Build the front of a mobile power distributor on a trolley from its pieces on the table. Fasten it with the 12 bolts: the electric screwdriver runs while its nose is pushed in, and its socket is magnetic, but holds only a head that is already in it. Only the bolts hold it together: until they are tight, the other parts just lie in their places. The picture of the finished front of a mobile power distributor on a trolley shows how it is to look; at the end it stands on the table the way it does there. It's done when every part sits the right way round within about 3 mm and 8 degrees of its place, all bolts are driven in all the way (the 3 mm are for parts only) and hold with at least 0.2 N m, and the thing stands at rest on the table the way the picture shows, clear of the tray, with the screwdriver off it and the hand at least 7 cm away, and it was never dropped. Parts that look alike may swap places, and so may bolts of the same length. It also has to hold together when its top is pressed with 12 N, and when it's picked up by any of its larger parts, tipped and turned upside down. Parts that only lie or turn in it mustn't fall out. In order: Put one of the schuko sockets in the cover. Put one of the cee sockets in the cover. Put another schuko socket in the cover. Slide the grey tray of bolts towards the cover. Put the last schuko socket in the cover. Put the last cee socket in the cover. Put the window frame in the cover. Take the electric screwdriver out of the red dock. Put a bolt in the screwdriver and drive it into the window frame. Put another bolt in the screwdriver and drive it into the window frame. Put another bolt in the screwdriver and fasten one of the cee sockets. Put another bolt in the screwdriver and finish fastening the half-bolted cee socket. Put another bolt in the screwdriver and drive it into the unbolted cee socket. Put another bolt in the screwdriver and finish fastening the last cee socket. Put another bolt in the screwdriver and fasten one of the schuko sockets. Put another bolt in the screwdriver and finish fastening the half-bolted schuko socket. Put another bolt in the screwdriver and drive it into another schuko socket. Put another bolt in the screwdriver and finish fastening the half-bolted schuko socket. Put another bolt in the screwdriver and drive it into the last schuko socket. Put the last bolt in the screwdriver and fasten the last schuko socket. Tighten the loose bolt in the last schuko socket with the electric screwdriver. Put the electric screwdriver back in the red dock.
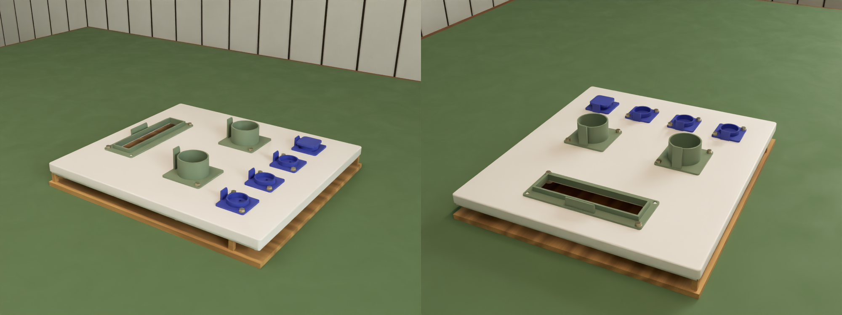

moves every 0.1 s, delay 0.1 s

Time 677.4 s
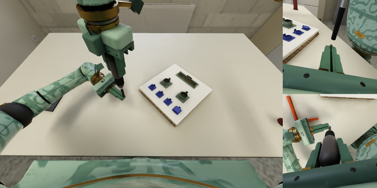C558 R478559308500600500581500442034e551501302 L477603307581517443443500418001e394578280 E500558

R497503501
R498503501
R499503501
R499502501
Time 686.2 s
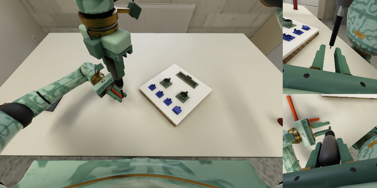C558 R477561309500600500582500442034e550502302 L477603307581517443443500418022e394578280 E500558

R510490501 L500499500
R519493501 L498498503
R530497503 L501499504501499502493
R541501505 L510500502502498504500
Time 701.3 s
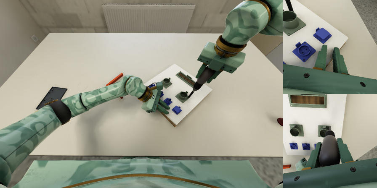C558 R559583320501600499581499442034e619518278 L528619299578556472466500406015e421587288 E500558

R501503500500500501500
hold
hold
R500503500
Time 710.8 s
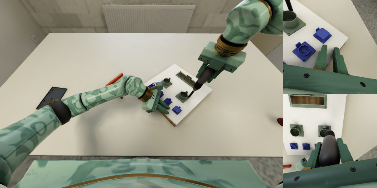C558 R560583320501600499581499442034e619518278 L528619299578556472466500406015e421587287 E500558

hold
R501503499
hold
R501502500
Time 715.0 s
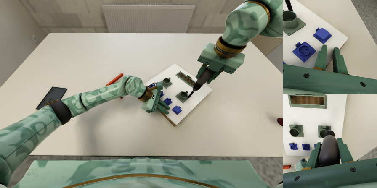C558 R560584320501600500582499442034e619518278 L528619299578556472466500406015e421587287 E500558

R501504500
R501504500
hold
L499505500
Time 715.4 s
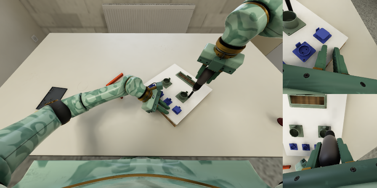C558 R560584320501600500582499442034e619519278 L528619299578556472466500406015e421587287 E500558

R500504500
L500506500
R501504499
hold
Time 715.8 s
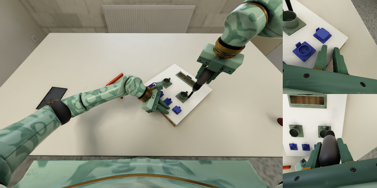C558 R560584320501600500582499443034e619519278 L528619299578556472466500406015e421587287 E500558

R501504500
hold
hold
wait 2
Re502516502 Le496486512
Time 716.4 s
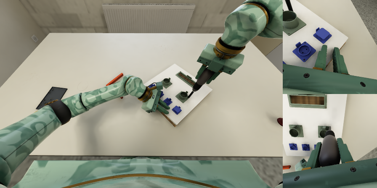C558 R560584320501600500582499442034e619519278 L528619299578556472466500406015e421587287 E500558

hold
R501505500 L499505500
hold
hold
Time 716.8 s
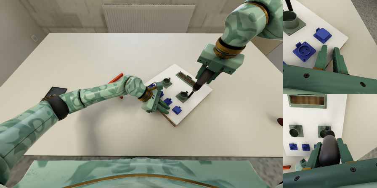C558 R560584320501600500581499442034e620522278 L528619299578556472466500406015e420583290 E500558

hold
hold
hold
hold
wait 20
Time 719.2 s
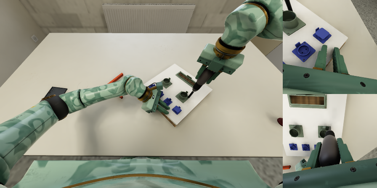C558 R560584320501600500581499442034e620522278 L528619299578556472466500406015e420583290 E500558

hold
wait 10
R501502500
R501500500
R500497500
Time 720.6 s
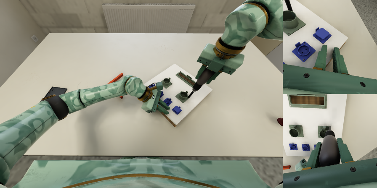C558 R560584320501600500581499442034e620522278 L528619299578556472466500406015e420583290 E500558

R500495500
R500493500 L499504501
R500489499 L497502501
R500489499 L494498501
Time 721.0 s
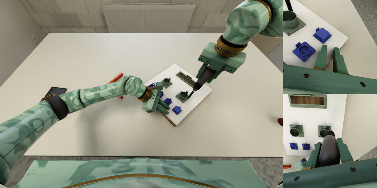C558 R560581320501600499581499442034e619521278 L527619299578556472466500406015e419583290 E500558

R500492500 L490492503499499502494
R500494500 L484483505496496504500
L477478505492493506500
L469476505486488509500
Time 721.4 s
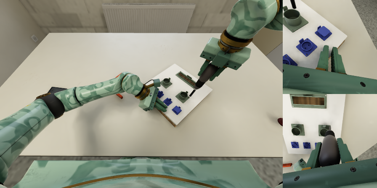C558 R560579319501600499581499442034e619520277 L522614300576558472470495405008e414579291 E500558

L462475506481482513500
L457478506477477516500
L455482505474474518500
L454487506473472518500
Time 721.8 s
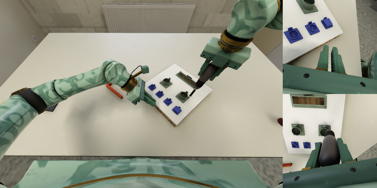C558 R560579319501600499581499442034e619520277 L505603302571566476502464407008e401571290 E500558

L453492507473470518500
L453497509474468519500
L454500512475468519500
L454501515476467518500
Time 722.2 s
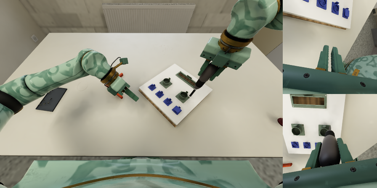C558 R560579319501600499581499442034e619520277 L486598304562575480552440440008e389564286 E500558

L453502516477465517500
L452502516479464517500
L452502515480464517500
L451501513480463516500
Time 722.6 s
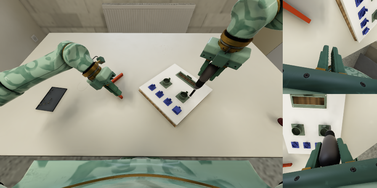C558 R560579319501600499581499442034e619520277 L468597311552584483584446496008e381558280 E500558

L450501510481462516500
L449501507483462516500
L448501505484461515500
L448501502486460514500
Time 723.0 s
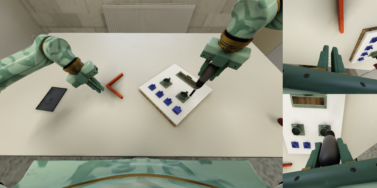C558 R560579319501600499581499442034e619520277 L449597317541590487578473556008e373553273 E500558

L448502500487460514500
L450501499488460514500
L451500499489459513500
L451500501490458513500
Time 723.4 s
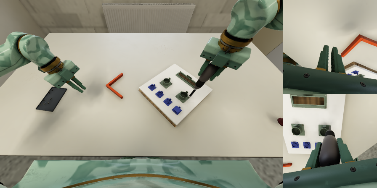C558 R560579319501600499581499442034e619520277 L428598320529595491534499594008e367548263 E500558

L452501502492458512500
L452503504493458512500
L452505506494458511500
L452509507496458510500
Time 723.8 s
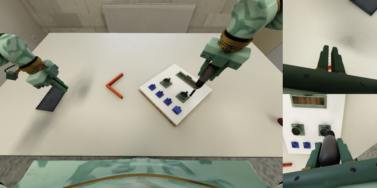C558 R560579319501600499581499442034e619520278 L406600324517598494471511595008e364545257 E500558

L453514507498458510500
L455520506499460510500
L458525506499463509500
L465527506500469507500
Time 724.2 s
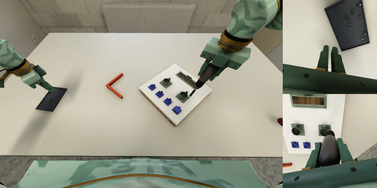C558 R560579319501600499581499442034e619520278 L384607328506600498420506560008e363546255 E500558

L474527505501477505500
L484523502501486503500
L492518500501493502500
L497511500501497501500
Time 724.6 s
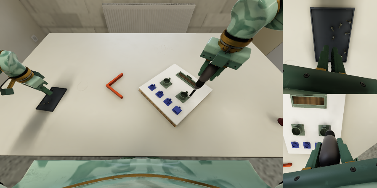C558 R560579319501600499581499442034e619520277 L373618330500600499405501533008e364549255 E500558

hold
hold
hold
hold
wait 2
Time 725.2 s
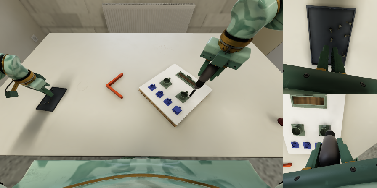C558 R560579319501600499581499442034e619520277 L372620330500600499405500531008e364550255 E500558

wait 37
Le499494502
Le499489503
Le499488504
Le499488504
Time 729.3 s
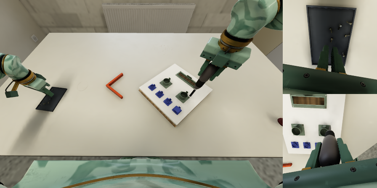C558 R560579320501600499581499442034e619520278 L372620331500600499405500532008e363546256 E500558

Le499488504
Le500488504
L500499499500500500500e500488504
Le501488505
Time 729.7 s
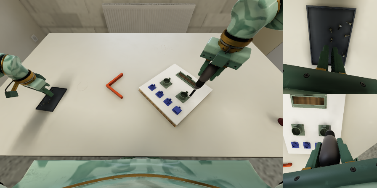C558 R560579320501600499581499442034e619520278 L372620330500600499405500531008e363541258 E500558

Le501489505
Le501488505
L500500499e501488505
Le502487506
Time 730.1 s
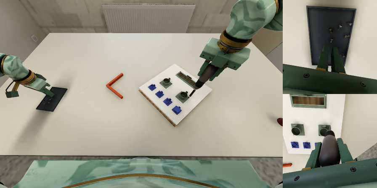C558 R560579320501600499581499442034e619520278 L372620330500600499405500531008e364536260 E500558

Le502487507
Le503486507
Le504485508
Le505483510
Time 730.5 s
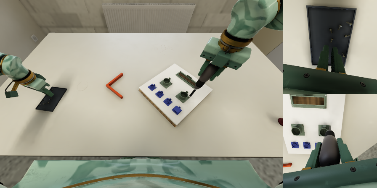C558 R560579320501600499581499442034e619520277 L373621331500600499405500532008e365530263 E500558

Le504487508
hold
hold
hold
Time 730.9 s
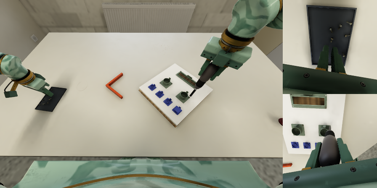C558 R560578319501600499581499442034e619520277 L373619330500600499405500531008e366525264 E500558

hold
hold
hold
hold
hold
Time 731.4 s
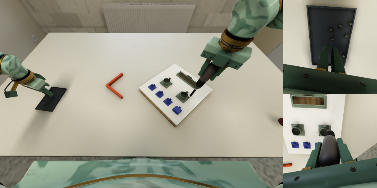C558 R560578319501600499581499442034e619520277 L373620330500600499405500531008e366525264 E500558

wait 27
L500500499
L499502498500501500500
L498504496499502500500
L498505495499503500500e498507497
L499506495500503500500
